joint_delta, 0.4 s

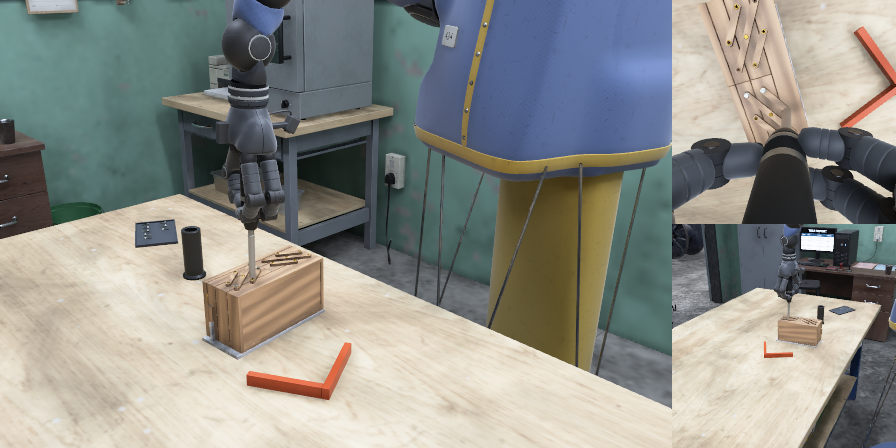R joints 114 1 -115 102 -64 17 95, 667 170 231, 4 -3 -100, -8 100 -3, 16, tips 0 -24 158, 15 18 159, -15 11 159. Torso joints 704. Base. Camera 939 1100 593, -39 -85 -37, -91 41 0

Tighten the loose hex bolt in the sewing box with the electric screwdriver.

R497499498500501496500485t500513494i500487495m500494497
